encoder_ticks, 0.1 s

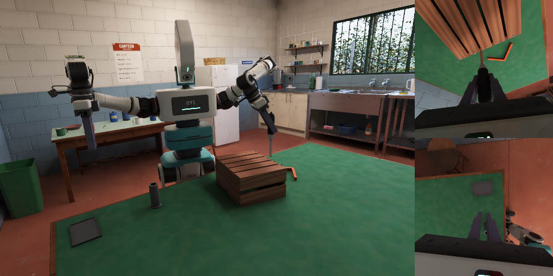R joints 127 63 -108 77 -77 108 103, 462 -460 328, 0 0 -100, -100 0 0, 14. L joints 137 35 -128 105 102 -95 130, 461 303 291, 13 48 -87, -96 26 1, 31. Torso joints 331. Base. Camera 1371 -314 555, -92 30 -26, 32 95 -5
3494,2760,818,2920,1171,3281,3224,14,3602,2441,595,3245,3205,967,3526,31,331,0,0,2048

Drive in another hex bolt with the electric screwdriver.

3494,2760,818,2921,1171,3281,3225,14,3575,2419,600,3182,3193,971,3492,0,331,0,0,2048
